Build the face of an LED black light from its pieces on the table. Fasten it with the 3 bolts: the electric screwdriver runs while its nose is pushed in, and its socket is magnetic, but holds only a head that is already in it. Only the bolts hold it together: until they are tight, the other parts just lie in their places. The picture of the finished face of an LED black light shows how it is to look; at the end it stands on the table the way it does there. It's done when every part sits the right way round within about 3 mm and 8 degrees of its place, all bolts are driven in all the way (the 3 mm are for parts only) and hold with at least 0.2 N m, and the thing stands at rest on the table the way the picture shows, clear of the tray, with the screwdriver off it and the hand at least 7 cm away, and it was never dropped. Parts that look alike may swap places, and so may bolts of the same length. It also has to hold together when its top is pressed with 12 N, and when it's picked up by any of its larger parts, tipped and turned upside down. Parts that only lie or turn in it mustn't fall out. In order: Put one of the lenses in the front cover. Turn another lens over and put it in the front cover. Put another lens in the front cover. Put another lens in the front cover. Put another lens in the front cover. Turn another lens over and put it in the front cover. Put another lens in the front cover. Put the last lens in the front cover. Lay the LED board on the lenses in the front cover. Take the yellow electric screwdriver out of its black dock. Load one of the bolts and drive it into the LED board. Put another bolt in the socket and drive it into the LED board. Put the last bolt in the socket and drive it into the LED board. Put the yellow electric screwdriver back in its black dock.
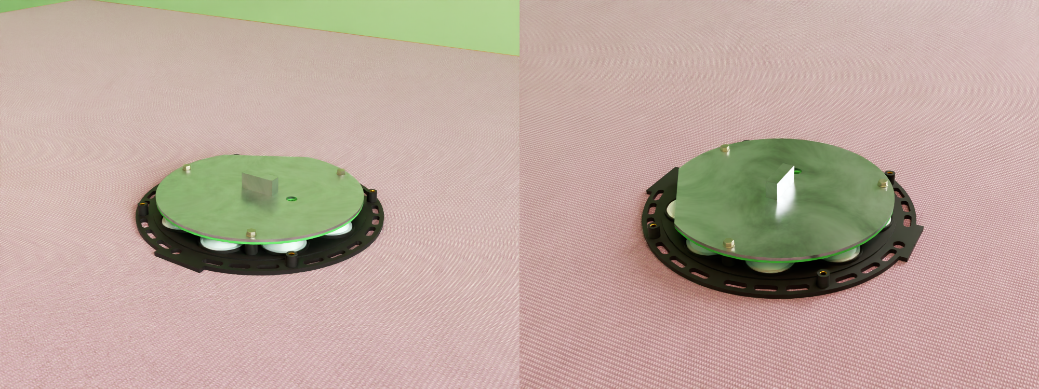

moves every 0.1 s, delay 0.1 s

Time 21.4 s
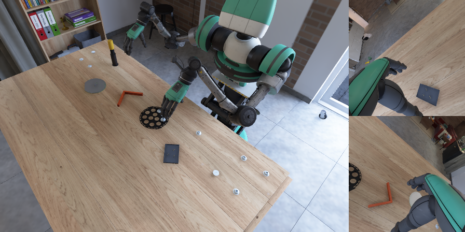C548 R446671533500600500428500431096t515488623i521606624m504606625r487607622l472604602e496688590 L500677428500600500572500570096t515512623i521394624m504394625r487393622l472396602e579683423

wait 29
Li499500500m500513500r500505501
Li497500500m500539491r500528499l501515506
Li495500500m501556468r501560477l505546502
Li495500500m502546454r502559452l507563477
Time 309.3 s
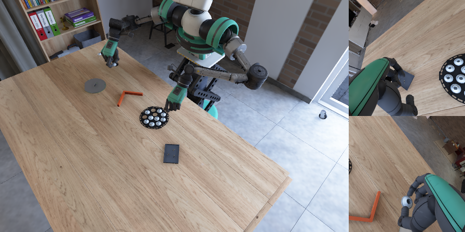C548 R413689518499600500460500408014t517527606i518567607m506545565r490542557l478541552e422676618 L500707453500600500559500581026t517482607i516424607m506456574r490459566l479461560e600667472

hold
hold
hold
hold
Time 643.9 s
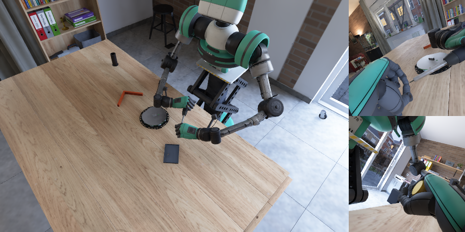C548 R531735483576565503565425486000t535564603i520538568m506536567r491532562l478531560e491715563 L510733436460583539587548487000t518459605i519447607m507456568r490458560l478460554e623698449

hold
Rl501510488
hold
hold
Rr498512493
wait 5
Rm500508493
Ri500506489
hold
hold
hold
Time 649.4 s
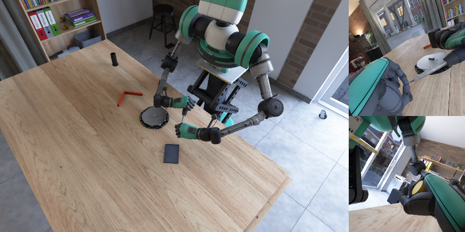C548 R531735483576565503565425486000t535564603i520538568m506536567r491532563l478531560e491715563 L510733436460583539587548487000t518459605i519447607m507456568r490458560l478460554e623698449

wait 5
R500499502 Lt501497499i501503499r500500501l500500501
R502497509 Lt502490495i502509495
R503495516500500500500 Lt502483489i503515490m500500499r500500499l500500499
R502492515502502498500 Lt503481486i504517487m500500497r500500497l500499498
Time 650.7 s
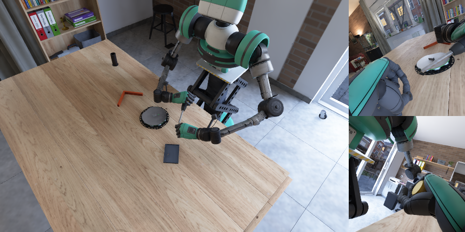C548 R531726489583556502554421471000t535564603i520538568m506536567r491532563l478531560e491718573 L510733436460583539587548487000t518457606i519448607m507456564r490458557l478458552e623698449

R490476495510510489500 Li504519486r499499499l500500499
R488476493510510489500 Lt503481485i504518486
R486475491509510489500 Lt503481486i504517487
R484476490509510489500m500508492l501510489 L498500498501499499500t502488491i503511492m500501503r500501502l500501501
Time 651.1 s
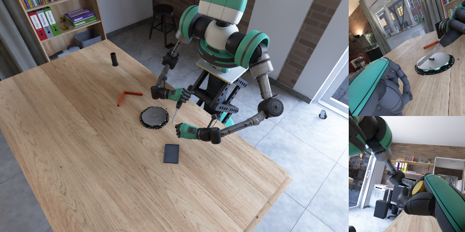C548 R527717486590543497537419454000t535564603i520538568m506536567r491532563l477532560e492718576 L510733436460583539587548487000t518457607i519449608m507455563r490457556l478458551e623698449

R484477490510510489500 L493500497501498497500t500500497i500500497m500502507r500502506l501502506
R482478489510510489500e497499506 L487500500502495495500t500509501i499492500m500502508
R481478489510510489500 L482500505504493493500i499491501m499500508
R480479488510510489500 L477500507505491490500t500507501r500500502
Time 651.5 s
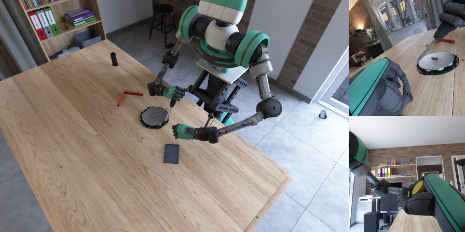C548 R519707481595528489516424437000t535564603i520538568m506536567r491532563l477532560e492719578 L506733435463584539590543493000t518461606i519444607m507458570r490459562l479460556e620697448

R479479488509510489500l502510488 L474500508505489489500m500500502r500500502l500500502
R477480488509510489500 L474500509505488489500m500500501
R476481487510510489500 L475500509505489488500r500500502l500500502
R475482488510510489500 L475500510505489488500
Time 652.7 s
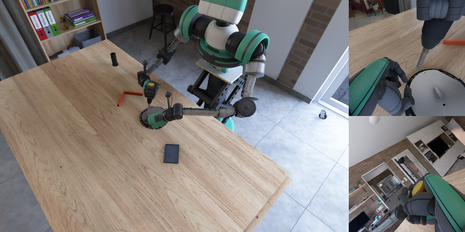C548 R484686463588494452453469418000t535564603i520538568m506536567r491532562l478531559e483713582 L470737457482587547594501534003t518466606i518439608m506457574r490460566l478461560e588695446

R471499488510510490500e484488504 L492518510500499500500
R475502490509508492500 L498518504
R480506493507506494500 L500513502
R486514498m500508493
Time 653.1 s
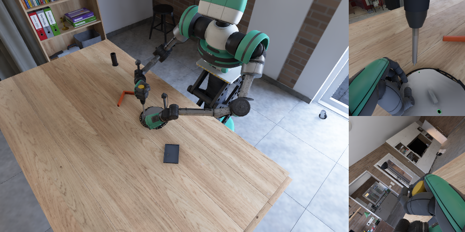C548 R471686458579489440439488422000t535564603i520538568m505536567r491532562l478531559e477709583 L467744460482587547593500535003t518466606i518439608m506457574r490460566l478461560e583698449

R492520503
R496519503501501500500 L500500500
R499513501
R500507501r499512493
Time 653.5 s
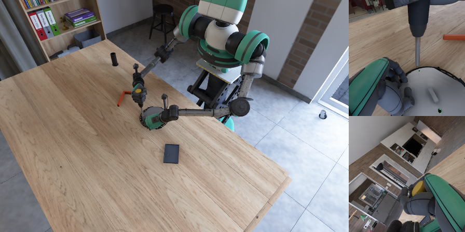C548 R468694458578488438437491423000t535564603i520538568m505536567r491532562l478531559e479711583 L467745461482587546593500536003t518466606i518439608m506457574r490460566l478461560e583699450

L501499500
R501499500
hold
hold
Rl502511489
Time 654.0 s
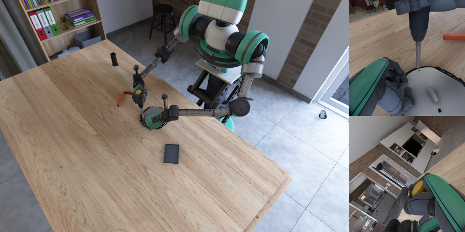C548 R468695458578489438437491423000t535564603i520538568m505536567r491532562l478531559e480711583 L467745460482587547593500536003t518466606i518439608m506457574r490460566l478461560e583699450

hold
hold
Rr498512493
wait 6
Rl501511490
hold
Ri501507489
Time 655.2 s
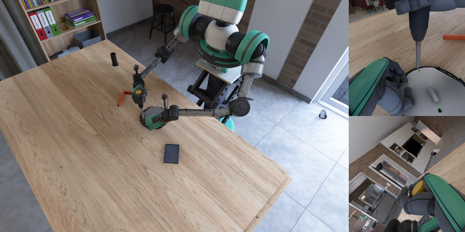C548 R468695458578489438437491423000t535564603i520538568m505537567r491533563l478532560e480711583 L467745460482587546593500536003t518466606i518439608m506457574r490460566l478461560e583699450

Rl501510489
hold
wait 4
Rr499511492
hold
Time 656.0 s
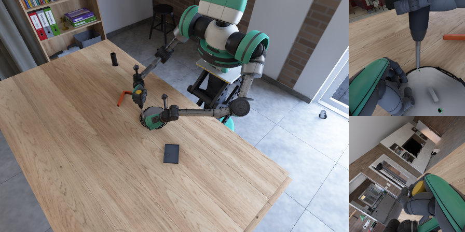C548 R468695458578489438437491423000t535564603i520538568m505537568r491533563l478532560e480711583 L467745460482587546593500536003t518466606i518439608m506457574r490460566l478461560e583699450

hold
Rm500507492
R500500501
R499501503
R499501503l501510489
R500501502
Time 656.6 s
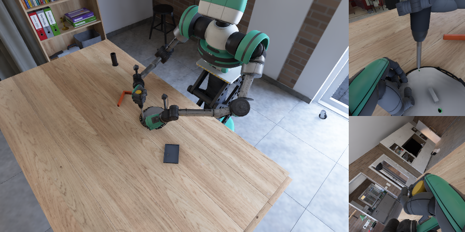C548 R467696459578489438437491423000t535564603i520538568m506536567r491532562l478532560e480712583 L467745460482587546593500536003t518466606i518439608m506457574r490460566l478461560e583699450

R500502501
R500502501
R500501500m500508493
R500501500
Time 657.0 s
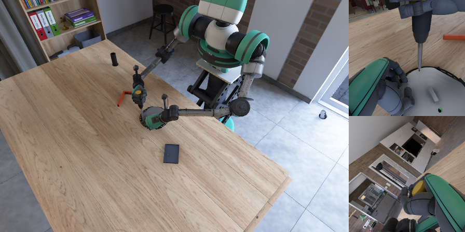C548 R467697459578489438437491423000t535564603i520538568m506536567r491532562l478532560e481712583 L467745460482587546593500536003t518466606i518439608m506457574r490460566l478461560e583699450

Rr498512493
R501500500
R501500499
R502500500
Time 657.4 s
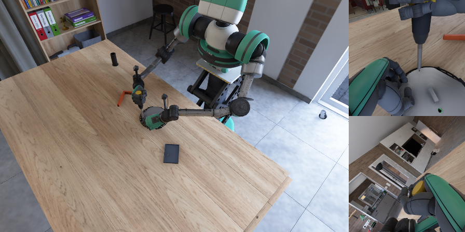C548 R467697459578489438437491423000t535564603i520538568m506537567r491532562l478532560e481712583 L467745460482587546593500536003t518466606i518439608m506457574r490460566l478461560e583699450

hold
R500500501
R499500501
R499500500
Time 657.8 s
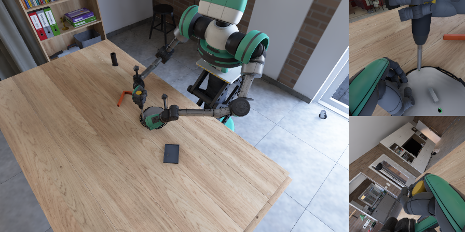C548 R467697459578489438437491423000t535564603i520538568m506537567r491532562l478532560e481712583 L467745460482587546593500536003t518466606i518439608m506457574r490460566l478461560e583699450

hold
R501499499
hold
R501499501
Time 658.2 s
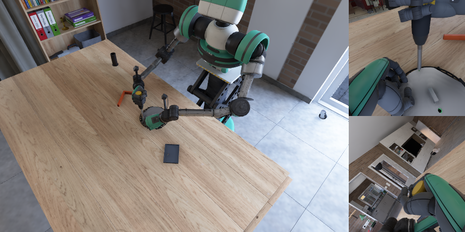C548 R467697459577489438437491423000t535564603i520538568m506537567r491532562l478532560e481712583 L467745461482587546593500536003t518466606i518439608m506457574r490460566l478461560e583699450

R500500502i500507489
hold
R500501500
hold
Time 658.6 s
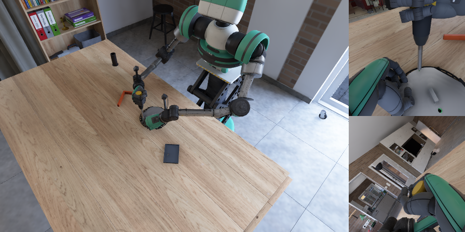C548 R467698459578489438437491423000t535564603i520538568m506537567r491532562l478532560e481712583 L467745460482587546593500536003t518466606i518439608m506457574r490460566l478461560e583699450

R500501500r498511492
hold
R501501500
hold
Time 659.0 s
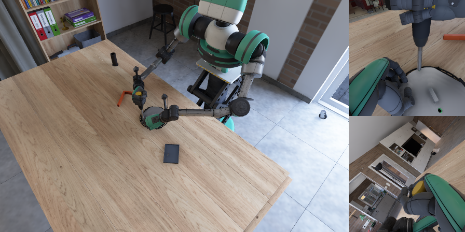C548 R467699459577489438437491423000t535564603i520538568m506536567r490532562l478532560e482713583 L467745460482587546593500536003t518466606i518439608m506457574r490460566l478461560e583699450

hold
Rm499508493r499512492
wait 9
Ri501506489
Rm500508492r498512493
hold
hold
hold
hold
hold
hold
Rl502510488
hold
hold
Rr499512492
hold
hold
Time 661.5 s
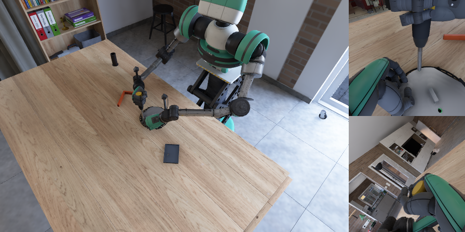C548 R467699459578489438437491423000t535564603i520538568m506536567r491532562l478531559e482713583 L467745460482587546593500536003t518466606i518439608m506457574r490460566l478461560e583699450

hold
Rm500508493l501511489
hold
Rr498512493
hold
R501500500
R501501500501500501500
R501502499
R501503499500500501500
R501504500
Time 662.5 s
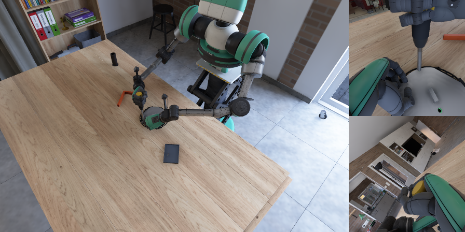C548 R468699459578490438437491423000t535564603i520538568m506537567r491532562l478531559e482713583 L467745461482587546593500536003t518466606i518439608m506457574r490460566l478461560e583699450

R500505500
R500505500
R500505500500500499500
hold
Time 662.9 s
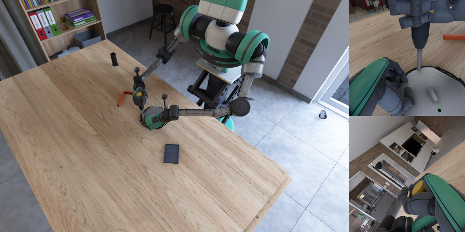C548 R468700459578490438437490423000t535564603i520538568m506537567r491532562l478531559e482713583 L467745461482587546593500536003t518466606i518439608m506457574r490460566l478461560e583699450

Ri500507489l501511490
R500504500
hold
R499504500499500499500
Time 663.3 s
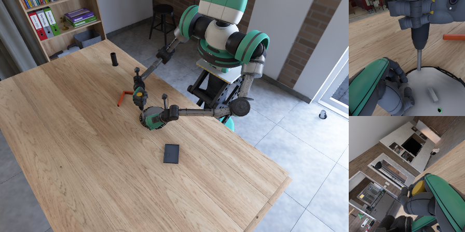C548 R468700459578491438437491423000t535564603i520538568m506537567r491533563l478532560e482713583 L467745461482587546593500536003t518466606i518439608m506457574r490460566l478461560e583699450

hold
hold
R500504500
hold
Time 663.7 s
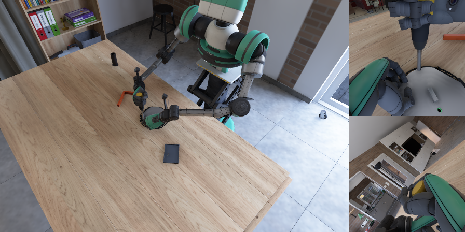C548 R468700459578490438437491423000t535564603i520538568m506537567r491533563l478532560e482713583 L467745461482587546593500536003t518466606i518439608m506457574r490460566l478461560e583699450

R499504500l501510489
hold
hold
hold
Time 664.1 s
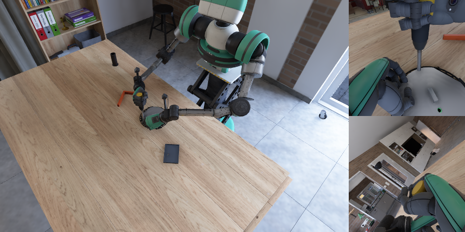C548 R468700459578490438437491423000t535564603i520538568m506537567r491533563l478532560e482713583 L467745461482587546593500536003t518466606i518439608m506457574r490460566l478461560e583699450

R500504499
hold
hold
hold
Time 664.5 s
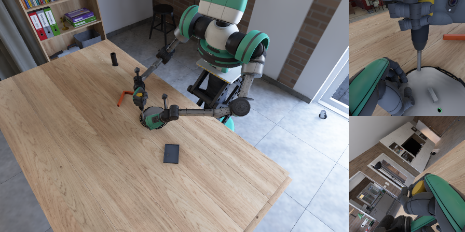C548 R468700458578491438437491423000t535564603i520538568m506537567r491532562l478532560e482713583 L467745461482587546593500536003t518466606i518439608m506457574r490460566l478461560e583699450

R499504500
hold
Rm499507492
hold
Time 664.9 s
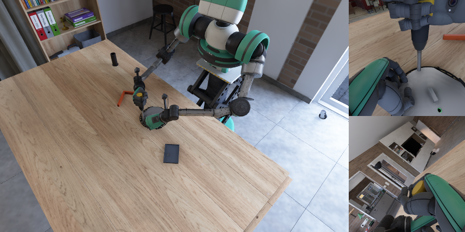C548 R468700458578491438437491423000t535564603i520538568m506537567r491532562l478532560e482713583 L467745461482587546593500536003t518466606i518439608m506457574r490460566l478461560e583699450

R500504501
hold
R499504500r499511492
hold
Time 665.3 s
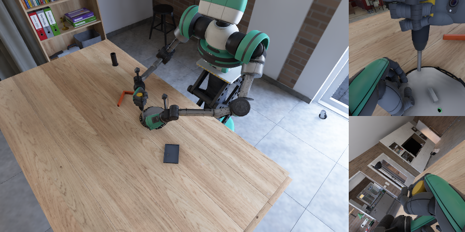C548 R468701459578491438437490423000t535564603i520538568m505536567r491532562l478532560e482713583 L467745461482587546593500536003t518466606i518439608m506457574r490460566l478461560e583699450

R499504500
Ri501506489
R500504500m500508493
hold
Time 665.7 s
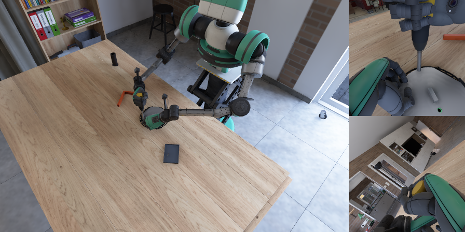C548 R468701459578490438437490423000t535564603i520538568m505536567r491532562l478532560e482713583 L467745461482587546593500536003t518466606i518439608m506457574r490460566l478461560e583699450

Rr498512492
hold
hold
hold
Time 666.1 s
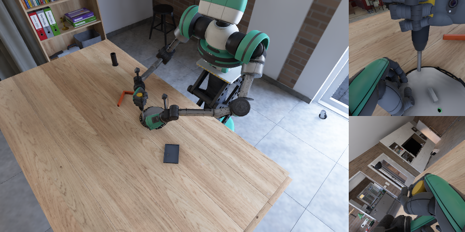C548 R468701459578490438437490423000t535564603i520538568m506537567r491532562l478532560e483713583 L467745461482587546593500536003t518466606i518439608m506457574r490460566l478461560e583699450

R500504500
Ri500506489
R499504500
hold
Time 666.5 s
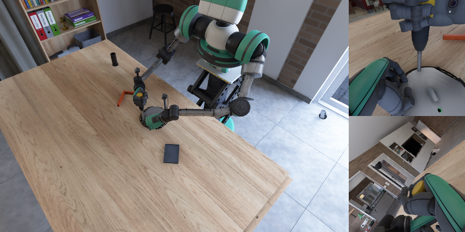C548 R468701459578490438437490423000t535564603i520538568m506537567r491532562l478532560e483713583 L467745461482587546593500536003t518466606i518439608m506457574r490460566l478461560e583699450

hold
hold
Rr498512493
R499504500
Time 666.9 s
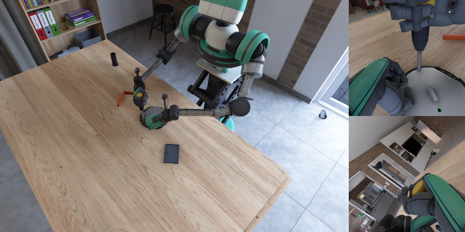C548 R468701459578490438438490423000t535564603i520538568m506536567r491532562l478531559e483713582 L467745461482587546593500536003t518466606i518439608m506457574r490460566l478461560e583699450

hold
hold
hold
R499504500
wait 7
R499503500m499508493
R499500500501500500500e497498502
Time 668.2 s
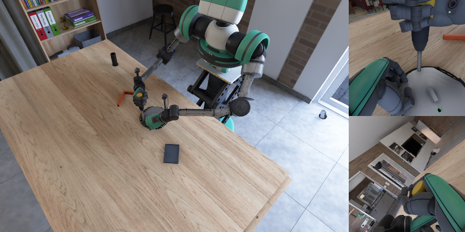C548 R468701459578490438437490423000t535564603i520538568m505536567r491532562l478532559e483713582 L467745461482587546593500536003t518466606i518439608m506457574r490460566l478461560e583699450

R500499500501500501500 L500501500
R499500501 L500502500
R498500501
hold
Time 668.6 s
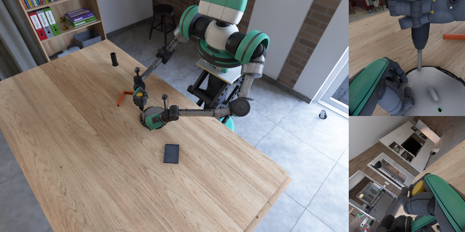C548 R468700458578491438437491423000t535564603i520538568m505536567r491532562l478532560e482713583 L467746460482587546593500536003t518466606i518439608m506457574r490460566l478461560e583699450

L500500501
Rm500508493
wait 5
R500500501 L499502500
R501499500 L499503500
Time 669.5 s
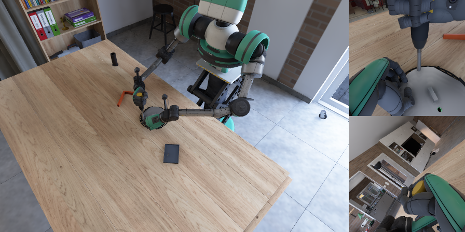C548 R468700459578491438437491423000t535564603i520538568m505537567r491532562l478532560e482713583 L467746461482587546593500536003t518466606i518439608m506457574r490460566l478461560e583699450

L500504500
hold
L500503500t499500500
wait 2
Lt499500501
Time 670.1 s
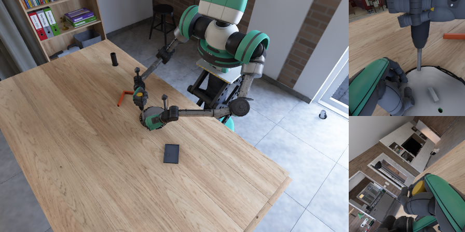C548 R468700459578491438437490423000t535564603i520538568m505537567r491532562l478532560e482713583 L467746461482587546593501535002t518466606i518440608m506457574r490460566l478461560e583699450

L501503500
Li499500501
Rr499512492
Lt498501501
R500499501
Ri501507490 L501504500
hold
